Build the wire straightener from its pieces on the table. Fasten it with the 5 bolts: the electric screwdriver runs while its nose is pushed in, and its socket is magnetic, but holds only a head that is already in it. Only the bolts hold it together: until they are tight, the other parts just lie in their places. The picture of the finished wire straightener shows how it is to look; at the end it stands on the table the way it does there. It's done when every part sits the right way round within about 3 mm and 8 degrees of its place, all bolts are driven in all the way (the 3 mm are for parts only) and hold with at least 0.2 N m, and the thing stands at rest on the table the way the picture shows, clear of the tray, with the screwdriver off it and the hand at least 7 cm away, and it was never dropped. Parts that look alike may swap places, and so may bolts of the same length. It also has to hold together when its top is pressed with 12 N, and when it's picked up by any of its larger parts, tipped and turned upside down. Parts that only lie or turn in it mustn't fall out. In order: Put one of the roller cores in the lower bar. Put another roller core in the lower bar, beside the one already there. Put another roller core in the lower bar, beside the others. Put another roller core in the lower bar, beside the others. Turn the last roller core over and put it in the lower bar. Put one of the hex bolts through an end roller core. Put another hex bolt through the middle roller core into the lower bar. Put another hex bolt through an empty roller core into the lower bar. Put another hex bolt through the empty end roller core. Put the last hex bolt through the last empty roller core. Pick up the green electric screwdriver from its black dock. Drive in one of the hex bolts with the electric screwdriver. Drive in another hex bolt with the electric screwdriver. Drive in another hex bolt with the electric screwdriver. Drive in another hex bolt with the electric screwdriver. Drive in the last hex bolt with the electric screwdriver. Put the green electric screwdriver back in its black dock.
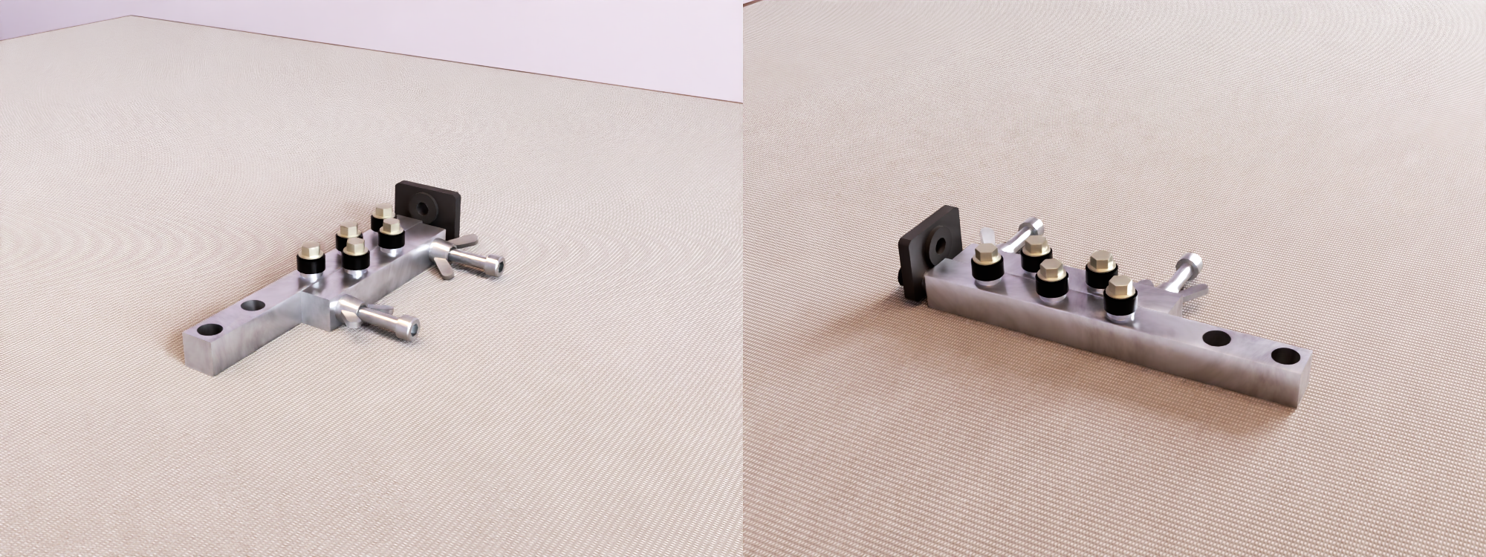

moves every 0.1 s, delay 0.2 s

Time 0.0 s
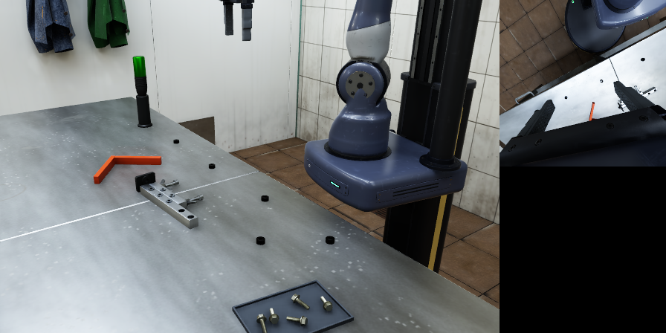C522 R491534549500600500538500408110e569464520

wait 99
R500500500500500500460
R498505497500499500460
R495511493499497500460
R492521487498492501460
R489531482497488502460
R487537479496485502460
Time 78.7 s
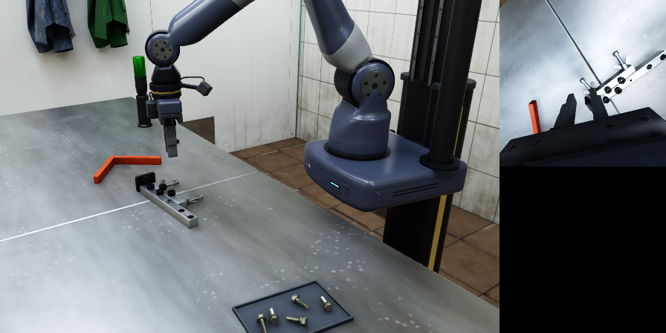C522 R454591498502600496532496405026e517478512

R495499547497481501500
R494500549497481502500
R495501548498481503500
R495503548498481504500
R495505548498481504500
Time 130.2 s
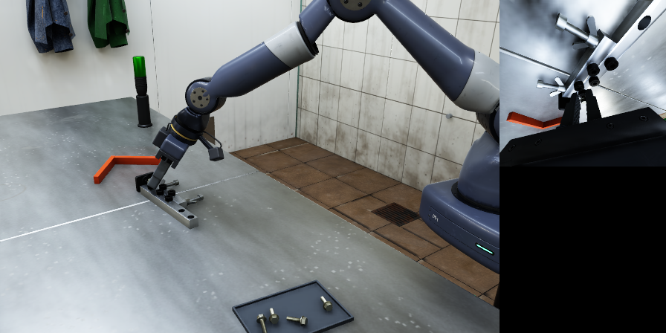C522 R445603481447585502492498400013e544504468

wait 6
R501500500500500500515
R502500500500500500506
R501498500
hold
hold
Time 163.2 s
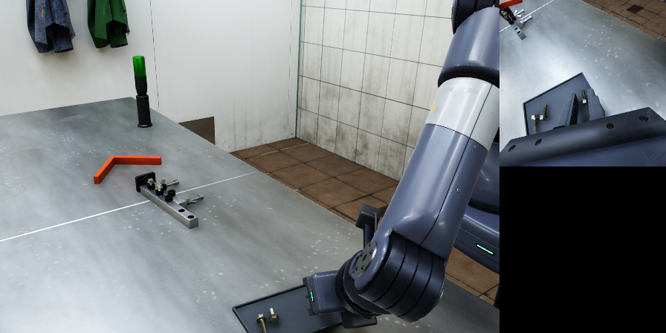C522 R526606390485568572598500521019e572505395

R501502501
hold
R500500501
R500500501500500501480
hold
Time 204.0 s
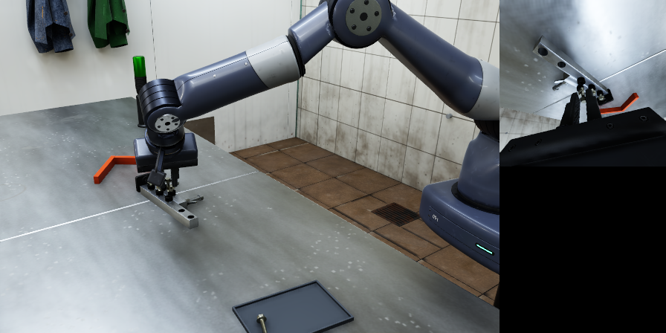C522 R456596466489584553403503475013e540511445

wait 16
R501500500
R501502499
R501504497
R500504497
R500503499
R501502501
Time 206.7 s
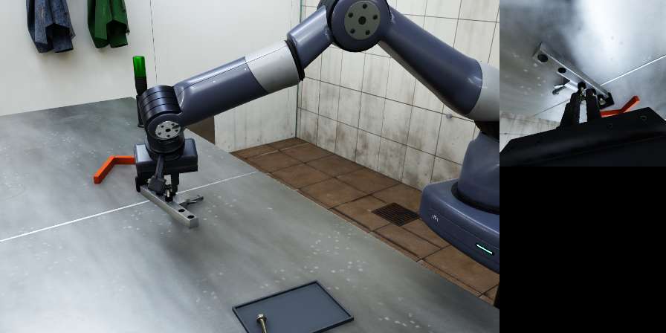C522 R456599465489584553403503475013e539513444

R501501501
R501501501
R501502500
R501503499
R501504499
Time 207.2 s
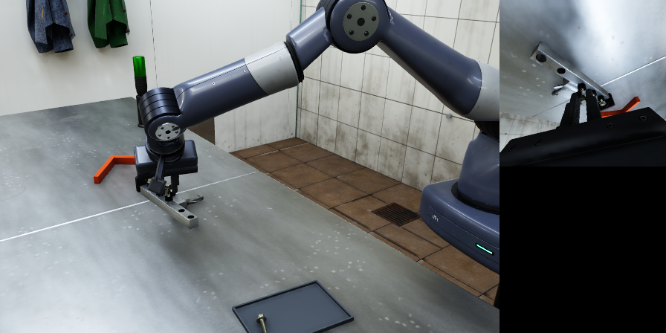C522 R456599466489584553403503475013e539513445

R501504500
R501503500
R501503500
R501502500
R501501501
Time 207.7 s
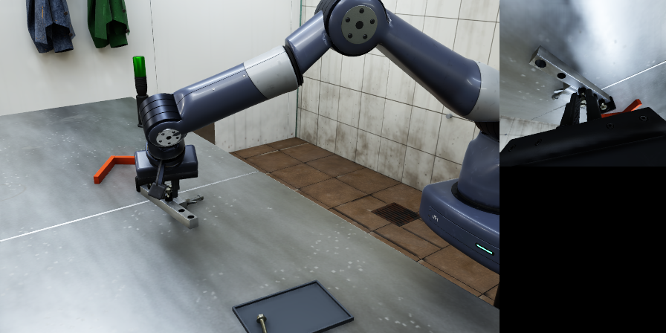C522 R456602465489584553403503475013e538514444

hold
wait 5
R500500500
hold
hold
R500500501
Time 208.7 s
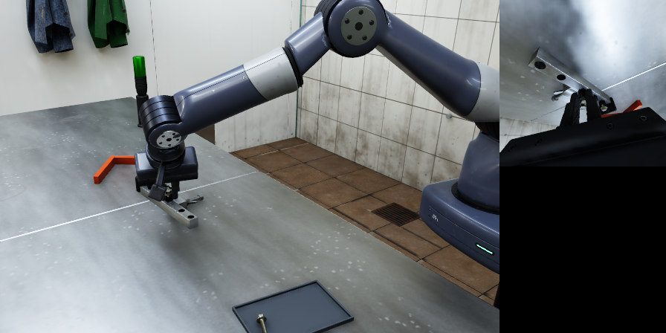C522 R456603465489584553403503475013e538515444

R500500500
hold
R501501499
hold
R502500500
R502500501
R501500502
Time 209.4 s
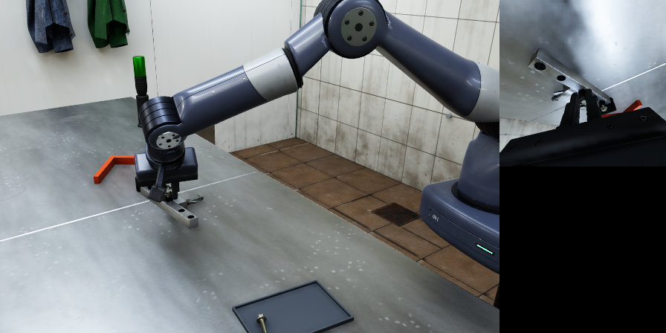C522 R456603465489584553403503475013e538515444

R500500502
hold
R500500501
hold
R500500500
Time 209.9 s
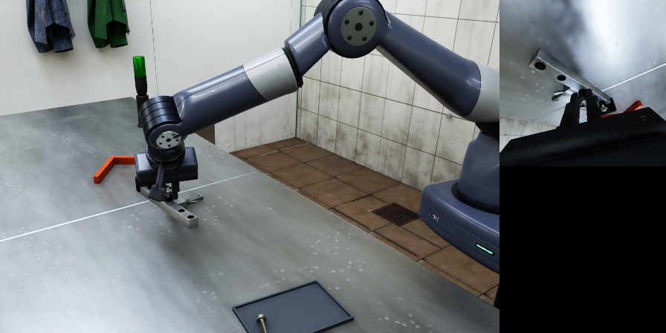C522 R456603465489584553403503475013e538515444

hold
hold
hold
R501500501
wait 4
R500500501500500500515
R500499501500500500506
R501498501
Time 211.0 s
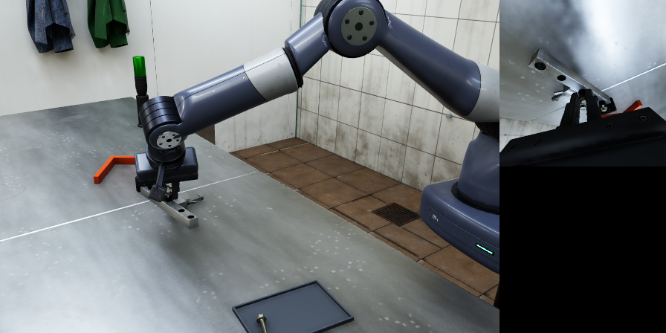C522 R456603465489584553403503475013e538515444

hold
hold
hold
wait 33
R501494500
R501485500499499500500
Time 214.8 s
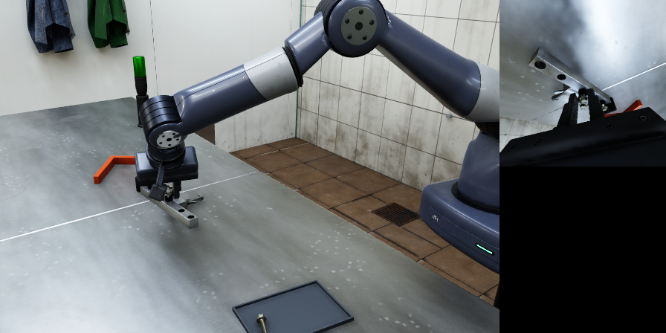C522 R456602466489584553403503475019e538515444

R505476491496499498500
R513471477491499495500
R519474464486499493500
R524482457483498491500
R526488453480498490500
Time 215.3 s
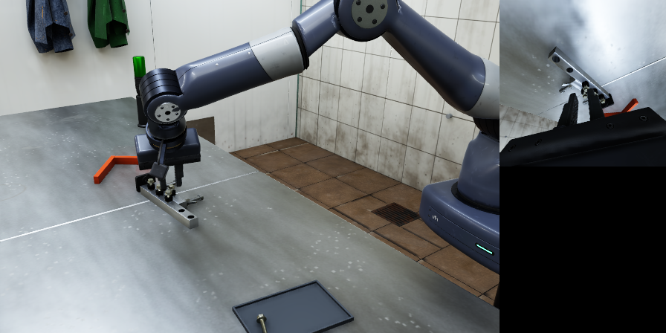C522 R460592459492589545404505473019e541509444

R527491451477499490500
R527494450475499490500
R528497450474499490500
R528499450473501491500
R528500450473502492500
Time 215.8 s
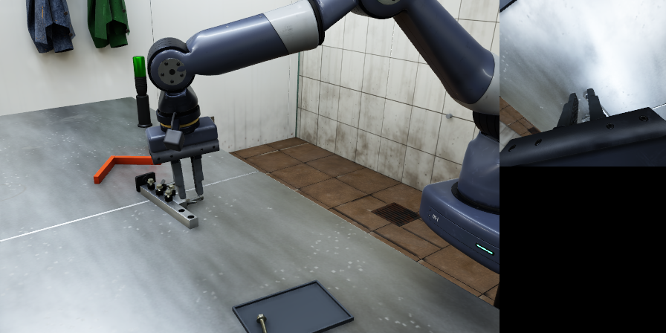C522 R473587433508599506406510467019e547500443

R528502450473503493500
R528505449474503494500
R527506451476504495500
R527508451477506496500
R526512453480507497500
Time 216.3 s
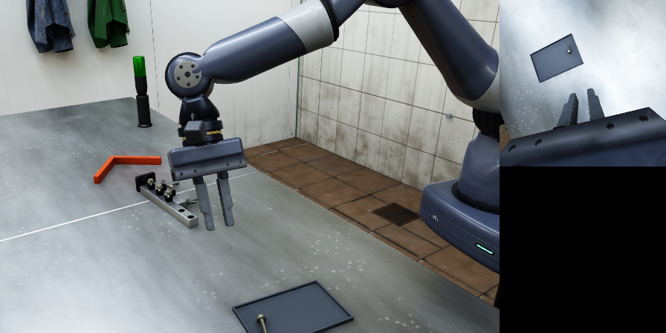C522 R488588406520590461406506466019e550496443

R524516456483506498500
R521519462486505499500
R516522472490505499500
R511521482493504499500
R506516493496502500500
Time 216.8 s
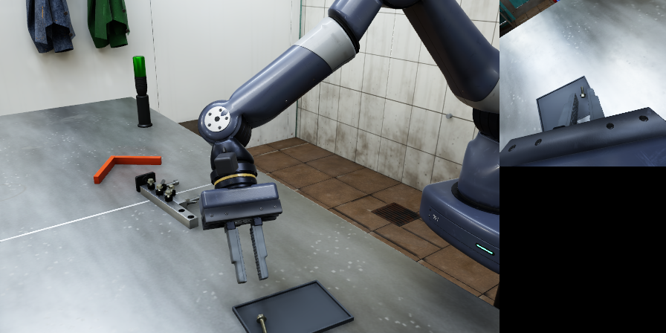C522 R500596383518572433403501475019e551497438

R503510498498501500500
hold
hold
hold
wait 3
R501499500
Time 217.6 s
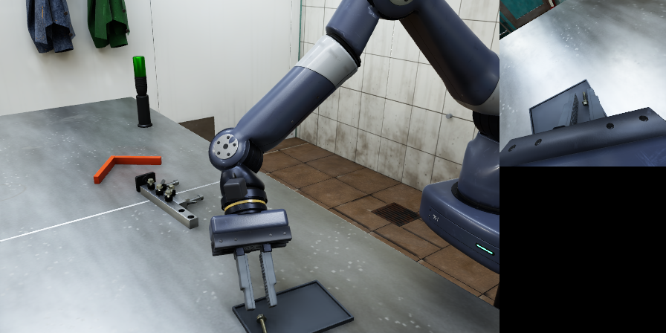C522 R502602379516568429402500478019e549500436

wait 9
R501501501
R501505501499501500500
R501509501
R501510501
R501508500500501500500
R501505500
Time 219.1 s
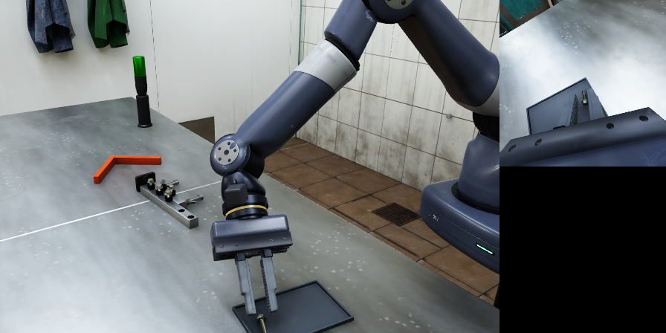C522 R502605379516568428402500479019e548501436

R501503500
R500502501
R500501501
hold
R501500500500500500480
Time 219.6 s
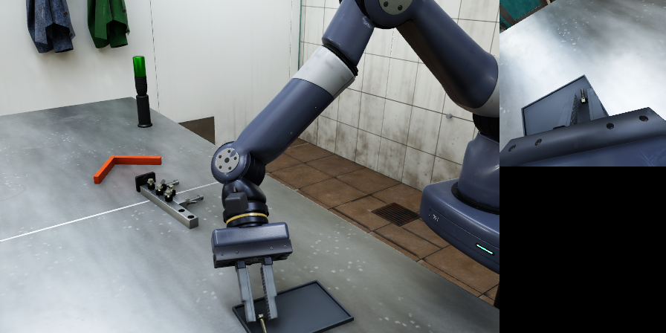C522 R502608379515568428402500480019e546503436

hold
hold
R501499501
hold
hold
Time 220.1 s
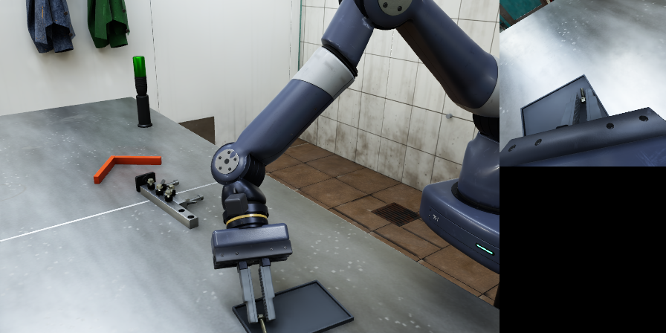C522 R502608379515568428402500480013e546504435

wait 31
R501495501
R501488501
R498478505500498504500
R493469514500494510500
R488467525500491515500
R484473535500489518500
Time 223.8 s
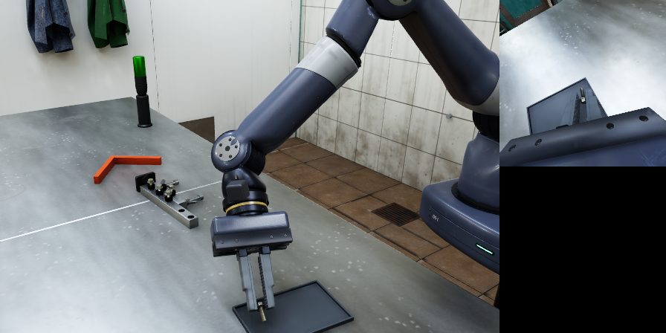C522 R502602381514569428403496478013e548500436

R482480540500487520500
R480484542501485522500
R480487543503484524500
R481489542504484525500
R481492540505484525500
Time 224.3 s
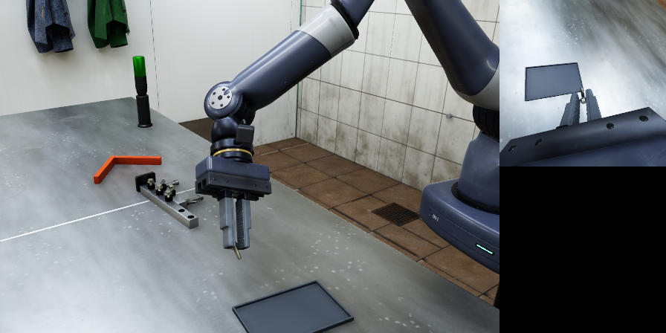C522 R492590400504572431418463456013e553492447

R481494540506483525500
R481496540507482525500
R481497540508482525500
R481498540509482524500
R481498540510482523500
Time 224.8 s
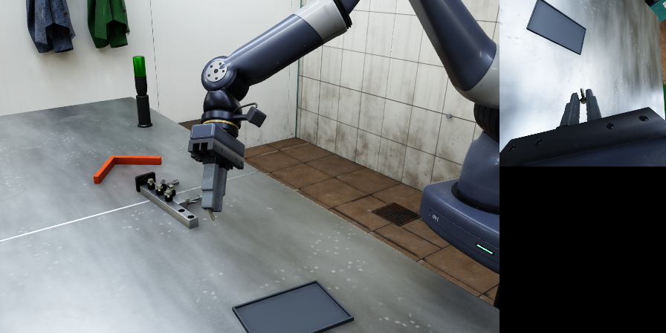C522 R481586422490578438461439431013e555490456

R480499540511481522500
R479500540512481521500
R478501542513482521500
R478501542513482520500
R478502543514482518500
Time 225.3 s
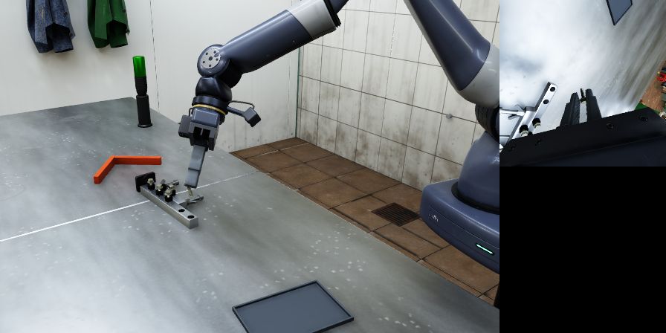C522 R470586444476582448513449415013e554492464

R478503543514483517500
R478505544514484515500
R478508544513485513500
R480510539511488511500
R485513533509491509500
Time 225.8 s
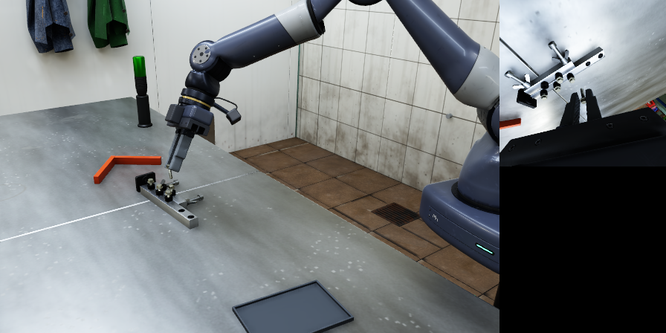C522 R457588468466584459553481417013e550497472

R490514523507494506500
R495513511504497503500
R499509502
R501504500
hold
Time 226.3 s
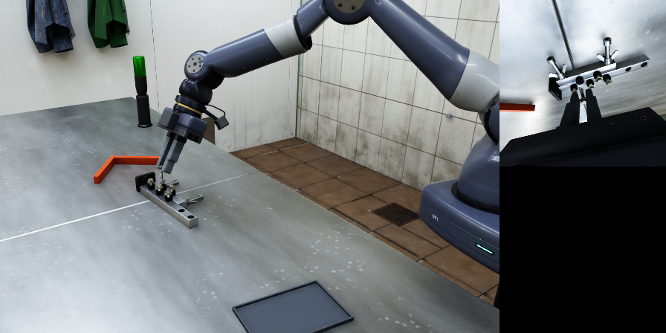C522 R451596480461585465564498424013e546506478

hold
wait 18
R503501501
R504503502
R503503502
R501503501
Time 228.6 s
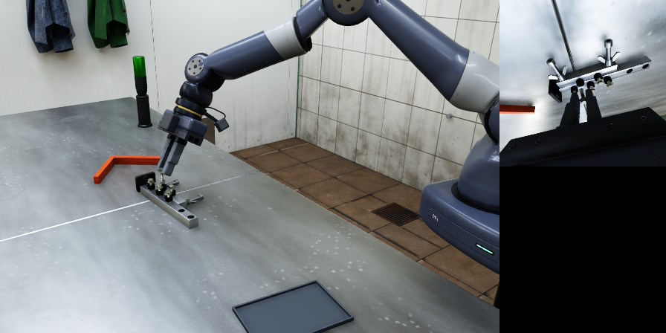C522 R451597480461585465564498423013e546507479

R500503500
R500502499
hold
R501500499
R500501499
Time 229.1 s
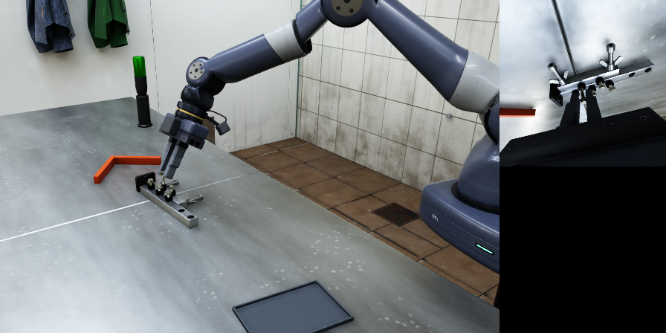C522 R452599481461585465564498423013e545507479

hold
R500501499
hold
R501502500
R501503500
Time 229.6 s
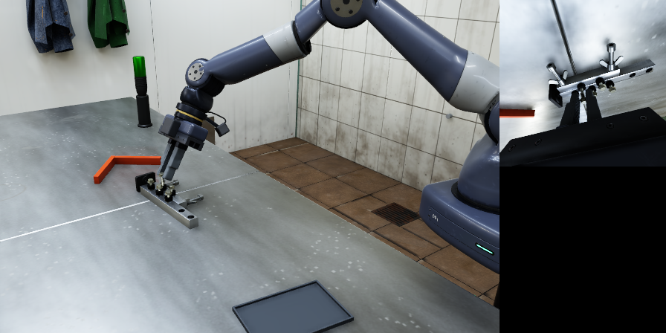C522 R451599481461585465564498423013e545508479

R501504500
R501504500
R501503500
R501502501
R501501500
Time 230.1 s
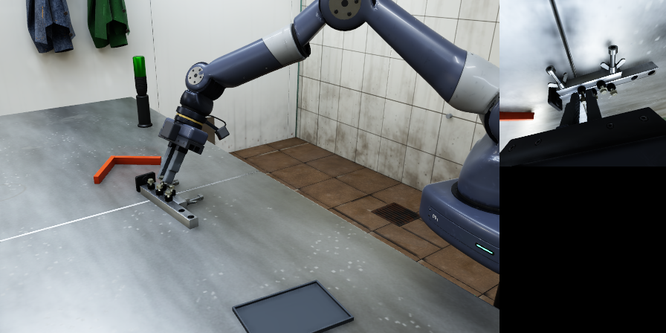C522 R451601481461585465564498423013e544509479

R501501500
hold
hold
hold
hold
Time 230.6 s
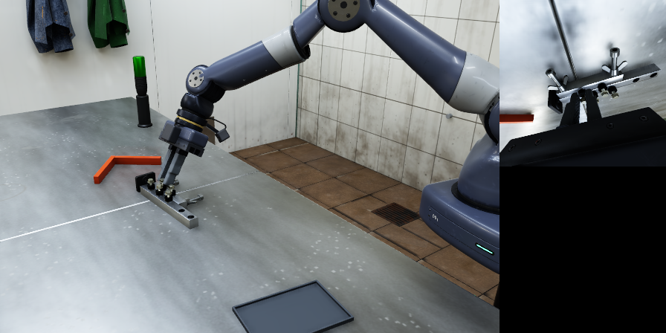C522 R451603481461585465564498423013e544510479

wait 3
R500500500
R500501500
R501501499
hold
R502500500
R502500501
R502501502
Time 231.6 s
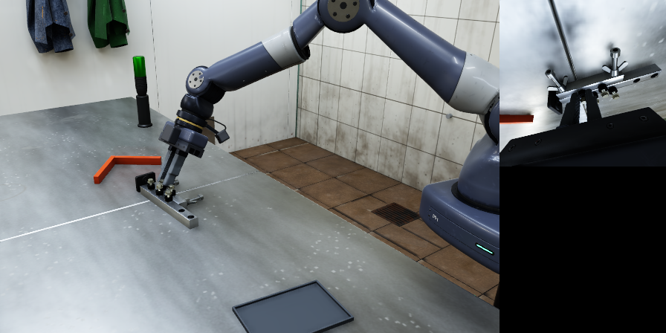C522 R451603480461585465564498423013e544510479

R501501502
R500501501
R500500501501500500500
R500500500
hold
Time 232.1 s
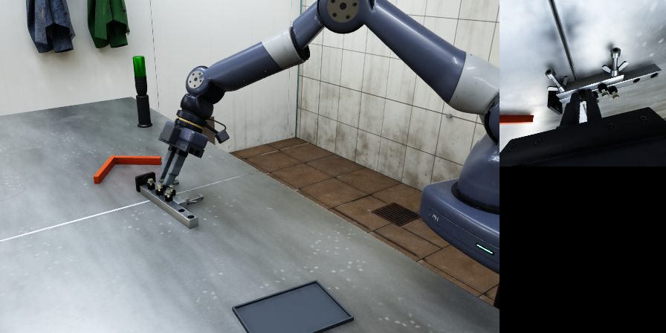C522 R451603481461585464564498424013e544510479

R501500500
R502500500
hold
R502501501
R501500501
hold
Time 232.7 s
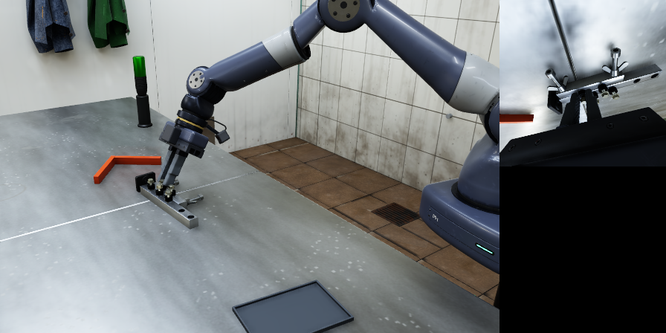C522 R451603480460585465564499423013e544510479

hold
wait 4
R501500501500500500515
R501500501500500500506
R501499500
hold
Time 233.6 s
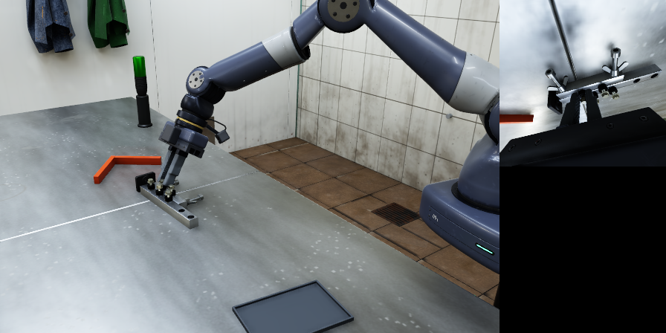C522 R451603481460585464565498424014e544510479

hold
hold
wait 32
R501495500
R501486500
R503474501500500499540
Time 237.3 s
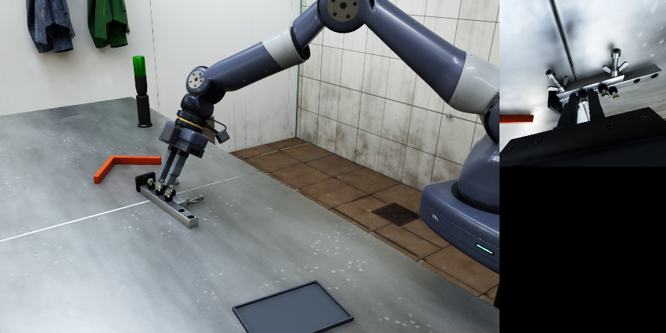C522 R451603481460585464564498424019e544510479

R506461502501500496540
R512454503502500492538
R519451505504502490500
R526452507505504488500
R532454508506505487500
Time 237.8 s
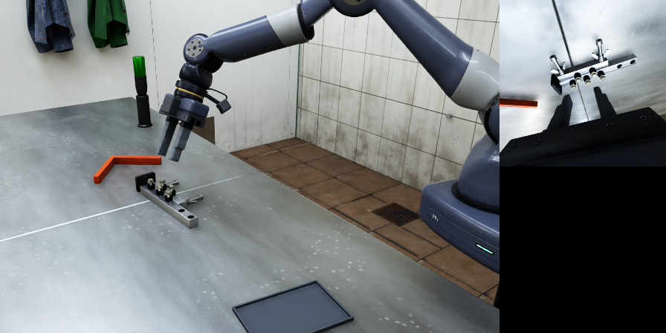C522 R455585482467588466564495423046e548503478

R536459509508507486500
R539461510510509486500
R542463510510511486500
R543467511510512487500
R541470511510511490500
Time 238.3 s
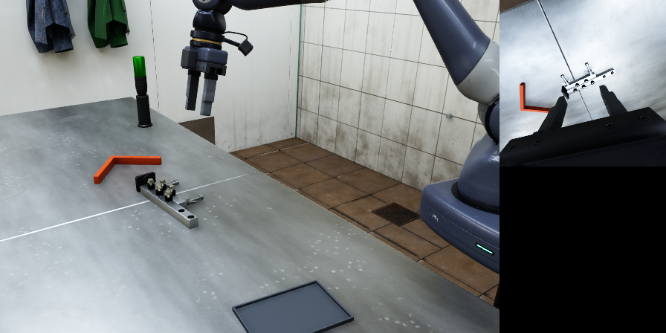C522 R473562487486598483551493414061e559489473

R537475509508509492500
R530482507506506494500
R521488506504504496500
R513493503502502498500
hold
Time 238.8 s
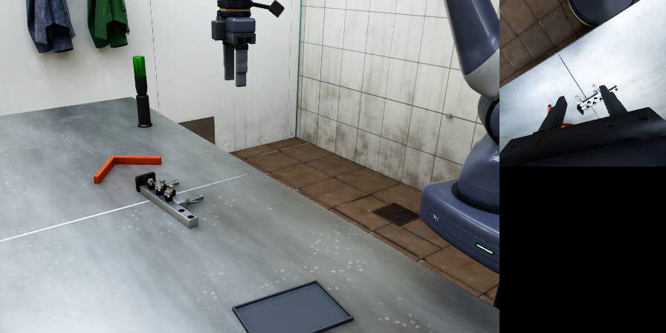C522 R491549492499600499535499406061e572478469

hold
hold
hold
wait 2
B501496500
B502489500
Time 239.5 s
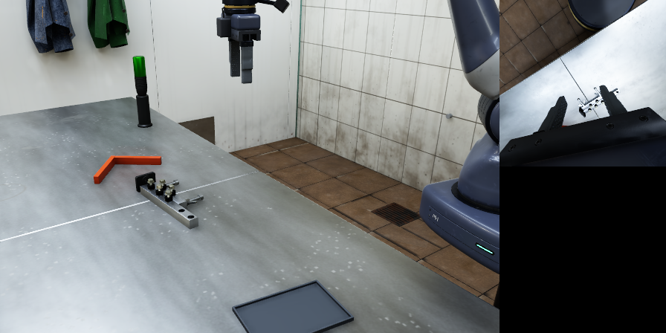C522 R494548492500600500534500406061e574477468

B504481500
R500500502 B505473500
B507466500
B508461500
B510455500
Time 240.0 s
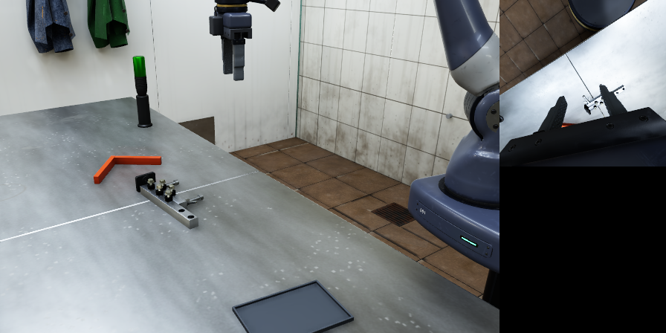C522 R488548500500600500534500406061e569477475

B511449500
B511444500
B512439500
B513436500
B514432500
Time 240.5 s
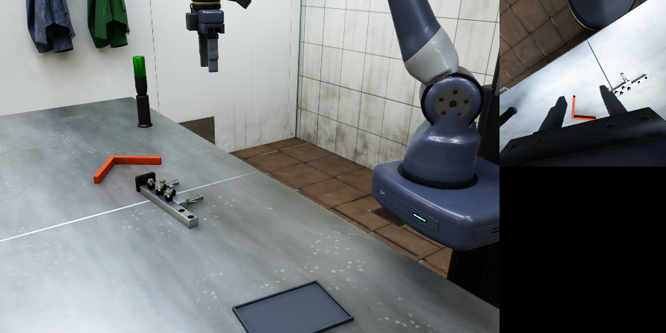C522 R473548523500600500534500406061e555477496

B514431500
B514431500
B515430500
B515429500
B514431500
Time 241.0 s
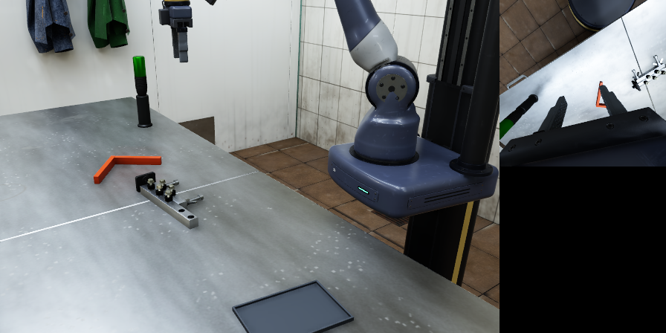C522 R452548554500600500534500406061e534477527

B513434500
B513436500
B513440500
B512444500
B510450500
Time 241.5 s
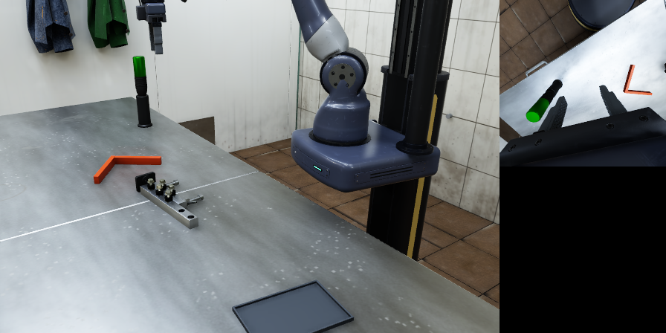C522 R431548585500600500534500406061e513477558

B509455500
B508460500
B507467500
B505474500
B503482500
